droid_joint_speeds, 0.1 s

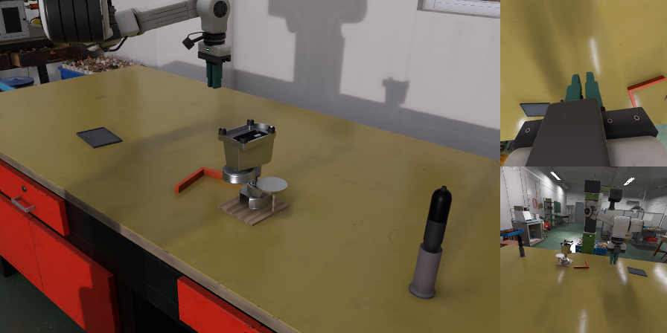R joints -60 74 76 75 -69 -99 -10, 860 204 954, 1 3 -100, -2 -100 -3, 11. Torso joints 430. Base. Camera -114 -842 1346, 67 61 -43, 68 -73 2

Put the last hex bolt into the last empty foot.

[-0.36, -0.12, -0.02, 0.07, 0.36, 0.05, -0.71, 0.88, 0.000, 0.000, 0.000, 0.00]
